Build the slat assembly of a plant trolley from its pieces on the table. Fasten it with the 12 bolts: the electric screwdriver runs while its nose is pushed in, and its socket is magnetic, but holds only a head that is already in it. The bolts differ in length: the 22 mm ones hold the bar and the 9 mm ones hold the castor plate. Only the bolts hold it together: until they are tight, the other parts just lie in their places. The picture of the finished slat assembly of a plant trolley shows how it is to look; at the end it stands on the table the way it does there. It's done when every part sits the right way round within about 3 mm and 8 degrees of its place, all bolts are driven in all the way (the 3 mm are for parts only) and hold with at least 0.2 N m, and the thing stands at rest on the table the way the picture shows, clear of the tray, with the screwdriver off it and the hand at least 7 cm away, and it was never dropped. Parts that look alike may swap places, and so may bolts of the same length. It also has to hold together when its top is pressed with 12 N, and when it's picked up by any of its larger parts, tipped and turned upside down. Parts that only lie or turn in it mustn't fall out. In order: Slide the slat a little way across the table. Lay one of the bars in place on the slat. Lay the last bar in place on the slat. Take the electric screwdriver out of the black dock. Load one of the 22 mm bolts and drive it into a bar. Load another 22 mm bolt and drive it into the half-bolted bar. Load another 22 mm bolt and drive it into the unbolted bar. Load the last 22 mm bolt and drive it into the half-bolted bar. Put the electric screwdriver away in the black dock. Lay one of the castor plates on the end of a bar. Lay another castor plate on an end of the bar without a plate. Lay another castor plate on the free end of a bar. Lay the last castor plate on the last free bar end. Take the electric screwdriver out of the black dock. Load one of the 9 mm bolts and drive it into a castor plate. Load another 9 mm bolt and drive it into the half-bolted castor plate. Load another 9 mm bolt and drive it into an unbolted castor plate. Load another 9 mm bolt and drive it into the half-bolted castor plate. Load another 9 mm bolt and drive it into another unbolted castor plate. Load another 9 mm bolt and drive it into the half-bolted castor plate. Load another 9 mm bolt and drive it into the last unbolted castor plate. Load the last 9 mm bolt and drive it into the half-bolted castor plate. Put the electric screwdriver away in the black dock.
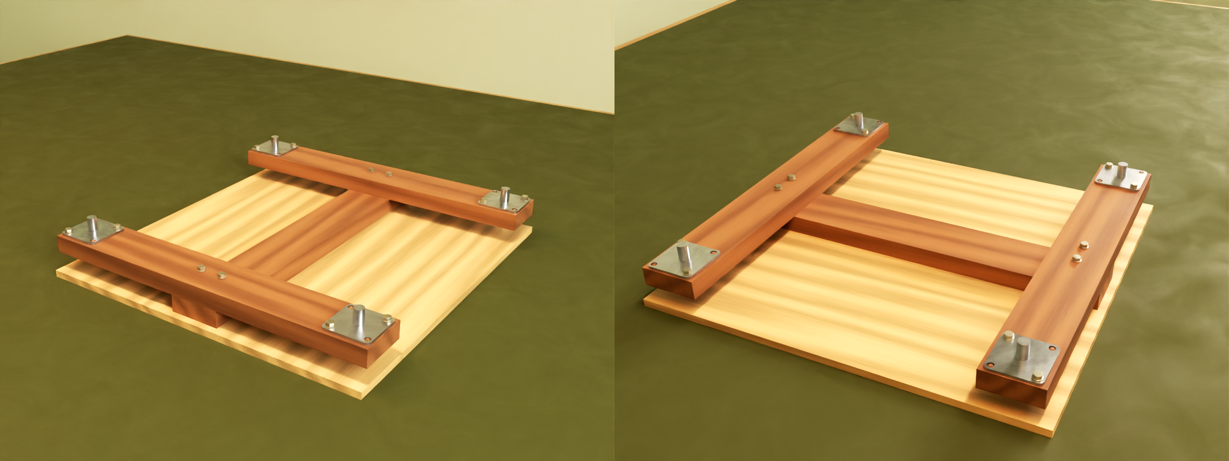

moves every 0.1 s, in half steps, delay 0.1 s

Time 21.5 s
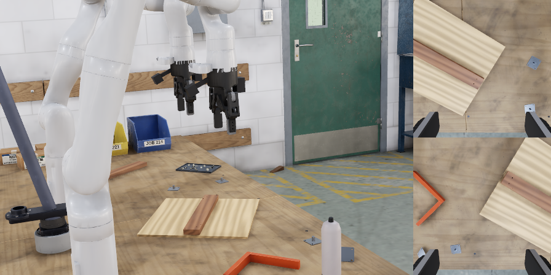C511 R507565608500600500467500594085e462466546 L481566686500600500467500594086e411469719

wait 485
R498504504500498500500 L496502505
R493516517500490500500 L483510519500496500500
R487532531500480500477 L470516535500492500500
R483546547500470500500 L457524552500490500500
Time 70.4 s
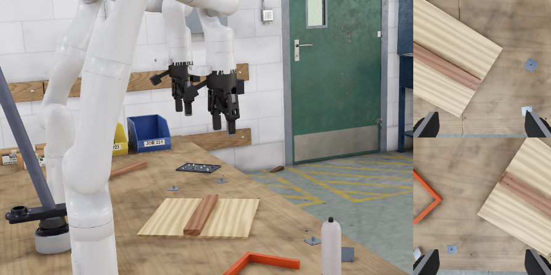C511 R506567610500600500462500593085e463466547 L478567689500600500465500594086e410469719

R479556556500464500500 L446528562500488500477
R476562564500460500500 L441530569500488500500
R476562564501458498500 L441530569498488499500
R476562564501458498500 L441532569500486500500
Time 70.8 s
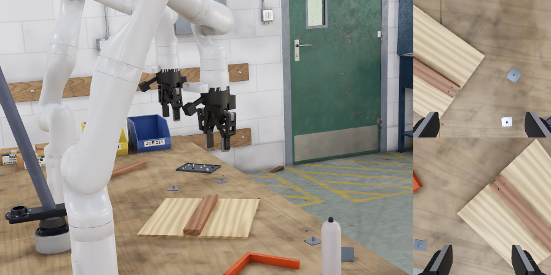C511 R501581624500600499435501576062e474472557 L465575705500600500456500590068e394465716

R473560565500460500500 L441530569500486500500
R473560565500460500500 L440530568500486500500
R475560565503460499500 L439532570500486500500
R476560564503460499500 L441530571500486500500
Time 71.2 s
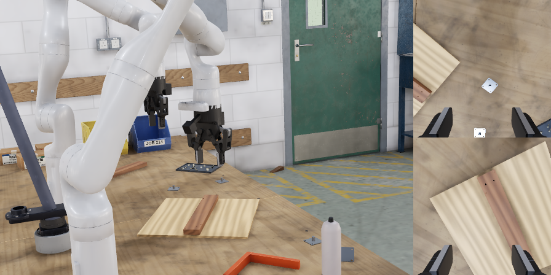C511 R496595638500600499415500553062e484479569 L453581719500600499447500585063e385463711

R477562562501460498500 L441528571500486500500
R477564562500460500500 L441530569500486500500
R477566555500464500500 L441530569502486501500
R483572541501474498500 L441532569502486501500
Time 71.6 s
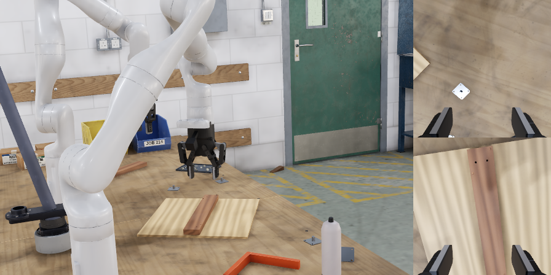C511 R491608651500600499404500526062e491490583 L440588735500600499439501579063e382463709

R489570528503484499500 L441532569500488500500
R497558512 L440532568500488500500
R501538503 L441530569502486501500e485506537
R500518500 L440530568502486501500e475510550
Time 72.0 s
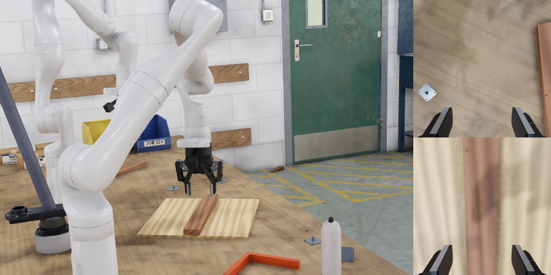C511 R489621654500600500402500519062e494497590 L427595750500600499431501573063e380464715

L441530571502486501500
L441532571502486501500e470516557
L441532571502486501500e463520563
L441534569502488501500e453526567
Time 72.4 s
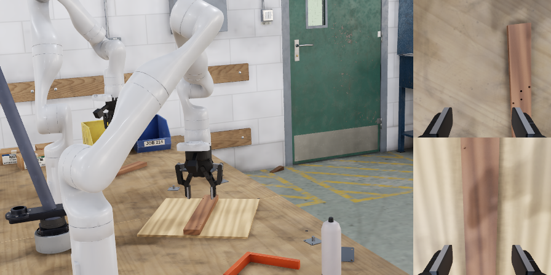C511 R489622654500600500402500520062e494497590 L414602765500600499424501565063e373467728

L446540564502488501500e446534573
L457554552502490501500e449540581
L472562536502492501500e462544577
L489556517
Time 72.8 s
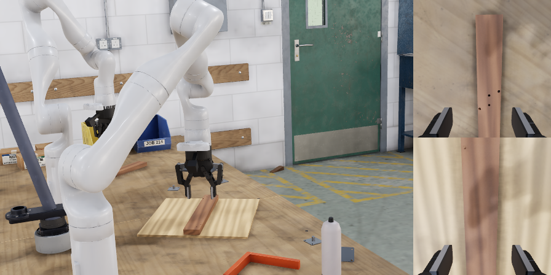C511 R489621654500600500402500520062e494497590 L406611775500600499420501560063e364473741

L498540506e499522539
L502520501
hold
hold
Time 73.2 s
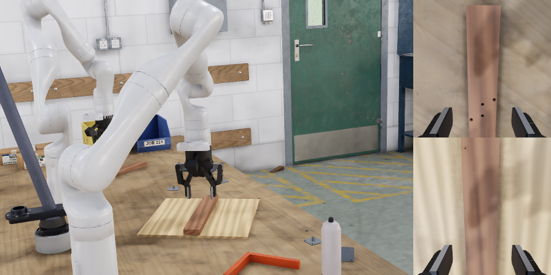C511 R489621654500600500402500520062e494497590 L404619777500600500419500559063e361479750

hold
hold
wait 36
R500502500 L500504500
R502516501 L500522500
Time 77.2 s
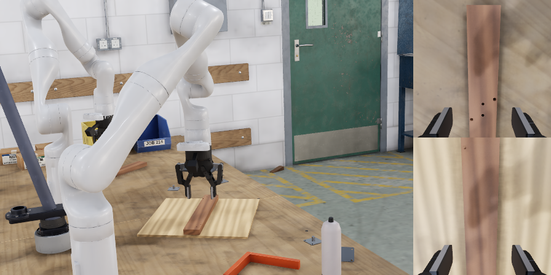C511 R489621654500600500402500520062e494497590 L405619777500600500419500559063e362479750

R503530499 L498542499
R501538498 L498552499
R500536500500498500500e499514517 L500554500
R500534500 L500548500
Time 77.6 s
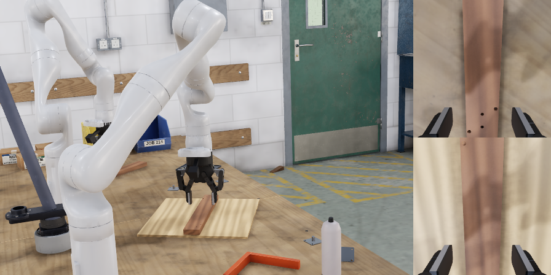C511 R490628654500600500402500520062e495500593 L404628777500600500419500559063e365484759

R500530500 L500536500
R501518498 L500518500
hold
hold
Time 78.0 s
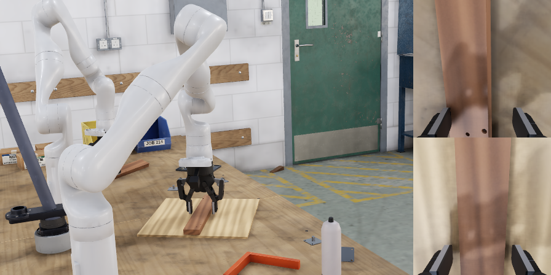C511 R490633654500600500402500519062e496502595 L405633776501600499419501559064e367486762

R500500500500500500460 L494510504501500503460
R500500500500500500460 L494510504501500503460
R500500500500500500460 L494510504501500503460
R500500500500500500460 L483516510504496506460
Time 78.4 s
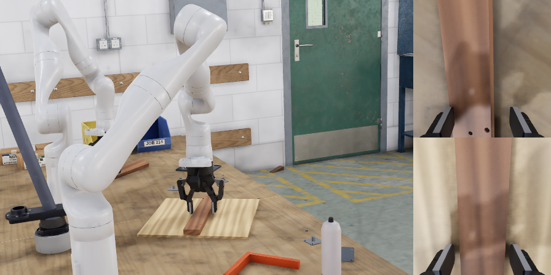C511 R490633654500600500402500519048e496502595 L406632776502600498420503560050e366486762

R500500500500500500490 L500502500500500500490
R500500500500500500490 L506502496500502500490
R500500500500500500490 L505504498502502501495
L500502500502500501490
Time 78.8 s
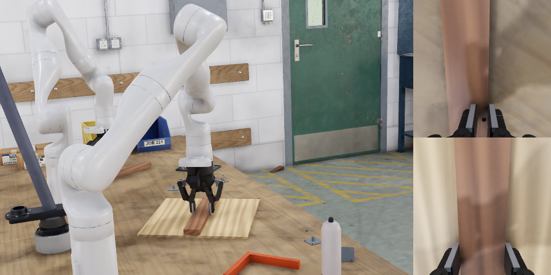C511 R490633654500600500402500519043e495502595 L406631776503600498420504560023e364486761

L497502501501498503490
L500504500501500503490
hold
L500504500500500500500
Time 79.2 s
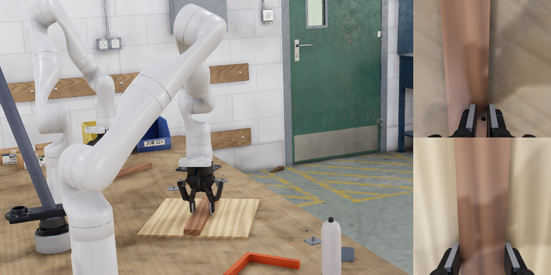C511 R490633654500600500402500519043e495502595 L406631776502600498420503560012e365485761

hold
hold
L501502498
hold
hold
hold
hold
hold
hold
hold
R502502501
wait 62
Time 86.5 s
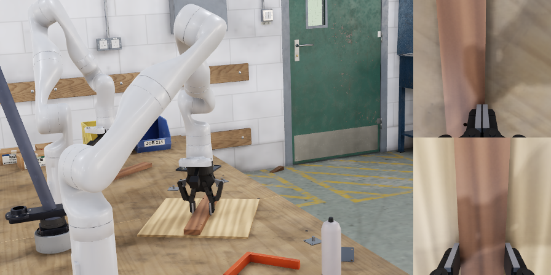C511 R490633654500600500402500519043e496502595 L406631776502600499420502560000e365485761

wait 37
L501502498500500500540
R495502496 L501492498500500500540
R485502485 L503476497500500500540
R476502475 L506460496500500500540
R471502471 L511456489500500500520
